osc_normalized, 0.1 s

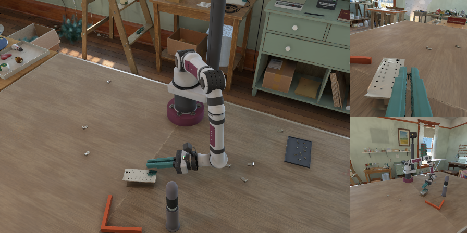R 377 38 829, 37 -91 -19, -93 -38 -1, 6. Camera 989 458 1718, -66 -34 -67, -45 89 -1

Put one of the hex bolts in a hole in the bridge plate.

[0.017, -0.020, 0.000, 0.000, 0.000, 0.000, 0.99]
